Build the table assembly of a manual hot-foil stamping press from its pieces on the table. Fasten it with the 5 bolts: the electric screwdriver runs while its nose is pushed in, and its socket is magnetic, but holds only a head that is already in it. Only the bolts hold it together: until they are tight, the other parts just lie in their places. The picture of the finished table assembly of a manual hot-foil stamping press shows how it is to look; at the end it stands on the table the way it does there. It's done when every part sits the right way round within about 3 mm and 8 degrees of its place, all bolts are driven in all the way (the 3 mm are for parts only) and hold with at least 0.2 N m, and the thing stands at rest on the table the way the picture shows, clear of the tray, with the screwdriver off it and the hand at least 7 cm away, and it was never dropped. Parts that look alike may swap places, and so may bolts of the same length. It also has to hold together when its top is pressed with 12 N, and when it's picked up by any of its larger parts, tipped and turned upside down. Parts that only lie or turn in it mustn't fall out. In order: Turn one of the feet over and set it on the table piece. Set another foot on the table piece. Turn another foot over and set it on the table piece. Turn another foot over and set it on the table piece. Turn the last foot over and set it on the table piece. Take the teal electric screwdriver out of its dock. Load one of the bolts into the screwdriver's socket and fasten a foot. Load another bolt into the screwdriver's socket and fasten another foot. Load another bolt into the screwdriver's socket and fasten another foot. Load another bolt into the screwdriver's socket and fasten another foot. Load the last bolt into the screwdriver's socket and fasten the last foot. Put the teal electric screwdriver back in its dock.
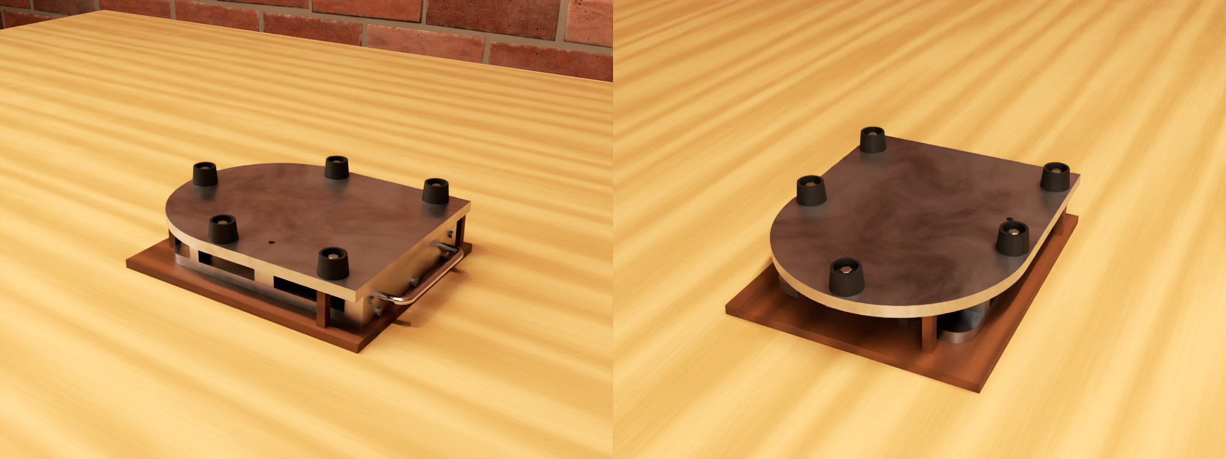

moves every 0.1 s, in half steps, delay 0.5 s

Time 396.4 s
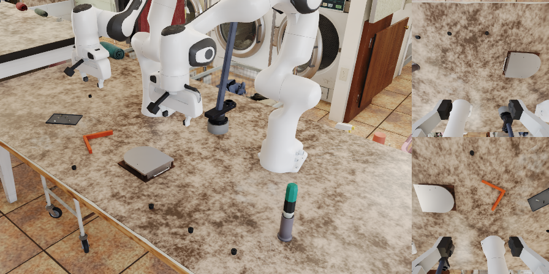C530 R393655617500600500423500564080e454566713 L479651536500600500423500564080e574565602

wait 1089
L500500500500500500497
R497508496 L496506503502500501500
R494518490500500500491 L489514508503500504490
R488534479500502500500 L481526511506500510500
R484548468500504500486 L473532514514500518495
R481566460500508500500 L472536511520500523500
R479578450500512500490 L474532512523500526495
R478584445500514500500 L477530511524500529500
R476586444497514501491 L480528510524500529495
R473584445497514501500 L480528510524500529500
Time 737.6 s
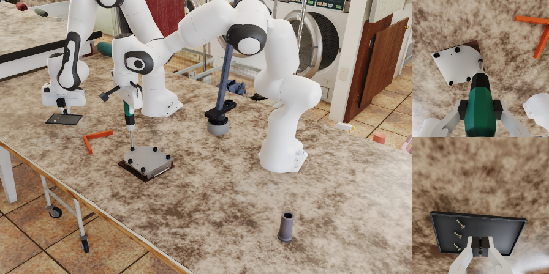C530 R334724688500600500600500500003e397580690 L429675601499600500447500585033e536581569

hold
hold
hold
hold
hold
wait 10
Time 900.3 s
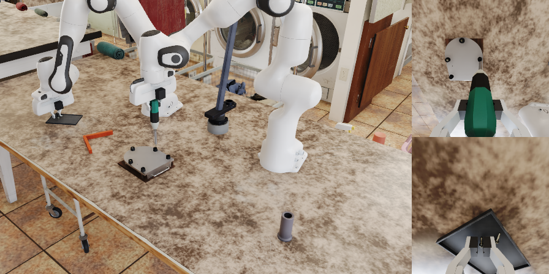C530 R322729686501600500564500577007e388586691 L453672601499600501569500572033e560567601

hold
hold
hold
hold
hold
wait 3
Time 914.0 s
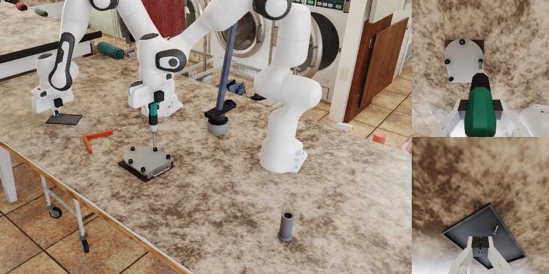C530 R322725686501600500564500577002e391584692 L452675601499600501569500572033e557568597

L498502499
hold
L500504500
hold
hold
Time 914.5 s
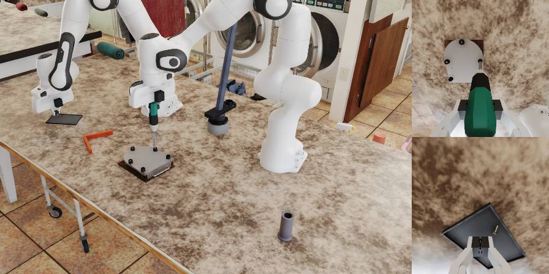C530 R322725686501600500564500577002e391584692 L452675601499600501569500572033e557568597

hold
hold
hold
hold
hold
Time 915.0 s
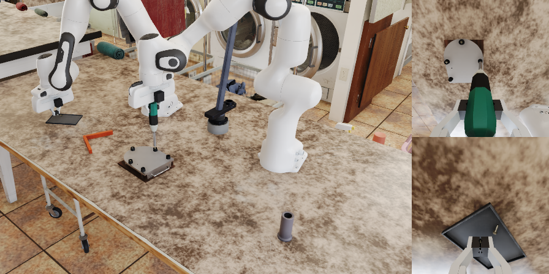C530 R322725686501600500564500577002e391584692 L452675601499600501569500572033e557568596

hold
hold
hold
hold
hold
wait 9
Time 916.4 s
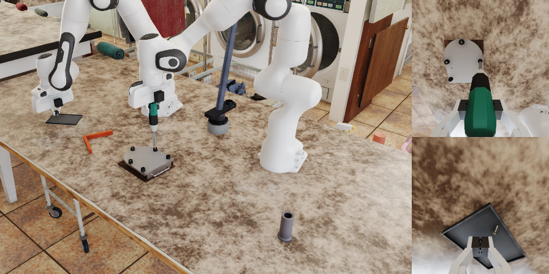C530 R322725686501600500564500577002e391584692 L452675601499600501569500572033e557568596

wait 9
L500500500
L500498500
L502498501
L503498499
L503498499
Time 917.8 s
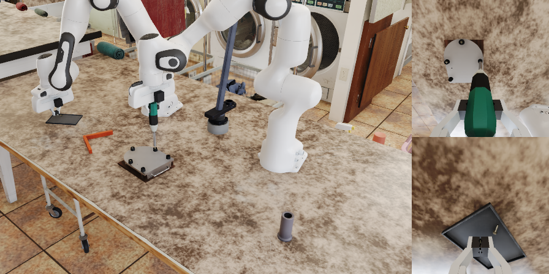C530 R322725686501600500564500577002e391584692 L452675601499600501569500572033e557568596

hold
L500500500
hold
L500502500
L499502497
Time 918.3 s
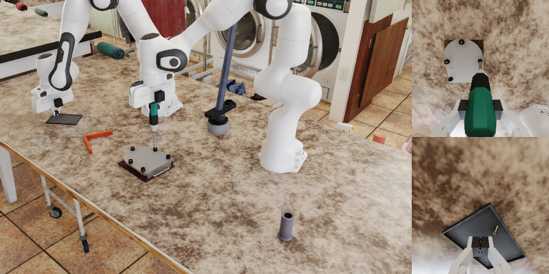C530 R322725686501600500564500577002e391584692 L453675601499600501569500572033e558568597

hold
L498498499
hold
hold
hold
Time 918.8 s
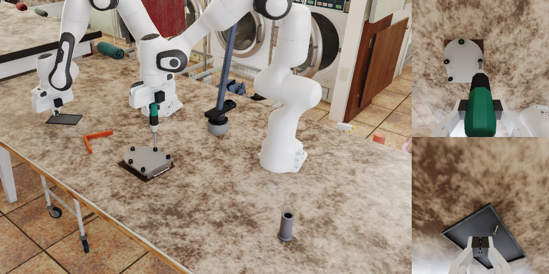C530 R322725686501600500564500577002e391584692 L453676601499600501569500572033e557568597

hold
hold
hold
hold
hold
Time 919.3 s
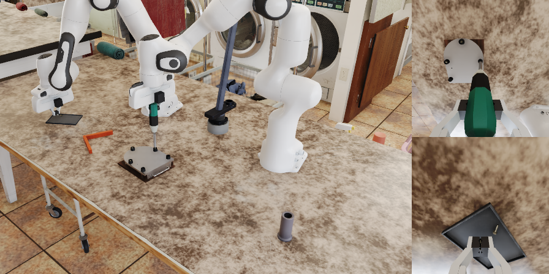C530 R322725686501600500564500577002e391584692 L452676601499600501569500572033e557568596

hold
hold
hold
hold
hold
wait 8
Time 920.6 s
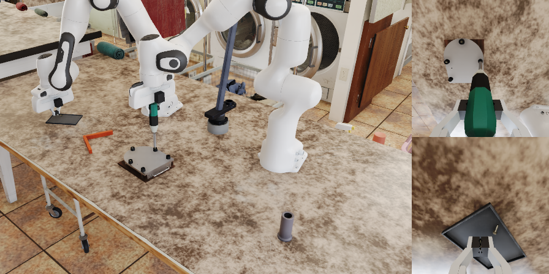C530 R322725686501600500564500577002e391584692 L452676601499600501569500572033e557568596

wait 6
L500500500
L502504501
L502504501
L501504503
hold
L500502500
hold
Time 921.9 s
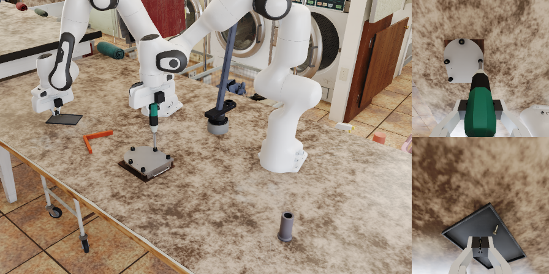C530 R322725686501600500564500577002e391584692 L452676601499600501569500572033e557568596

L502500501
hold
hold
hold
L498500499
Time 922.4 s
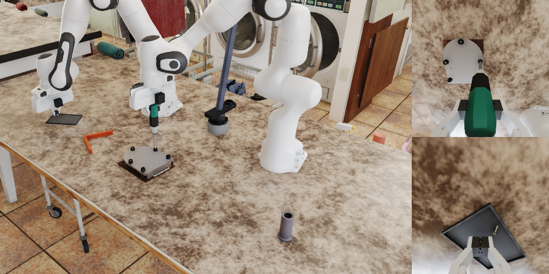C530 R322725686501600500564500577002e391584692 L453677601499600501569500572033e557568596

hold
hold
hold
hold
hold
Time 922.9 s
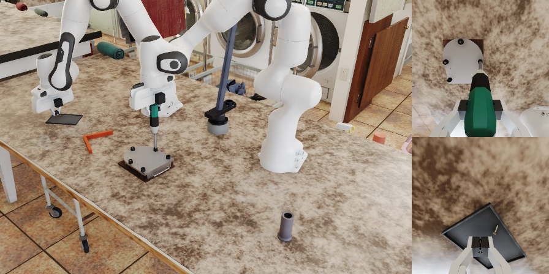C530 R322725686501600500564500577002e391584692 L453677601499600501569500572033e557568596

hold
hold
hold
hold
hold
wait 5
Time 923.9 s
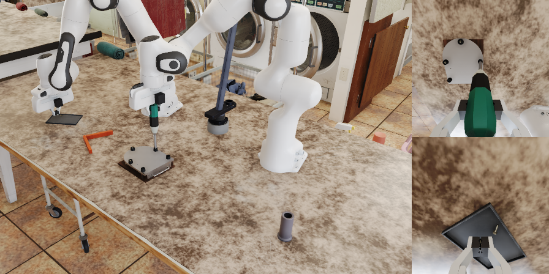C530 R322725686501600500564500577002e391584692 L453677601499600501569500572033e557568596

hold
hold
hold
hold
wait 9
L500502500
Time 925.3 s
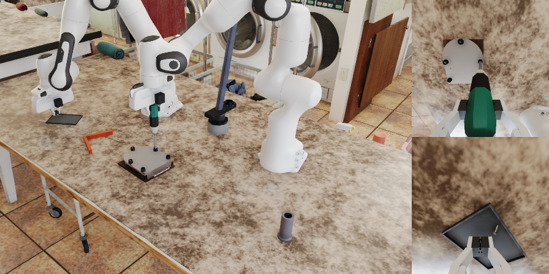C530 R322725686501600500564500577002e391584692 L453677601499600501569500572033e557568596

L500504500
L500506500
hold
hold
L500506500
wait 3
L500506500
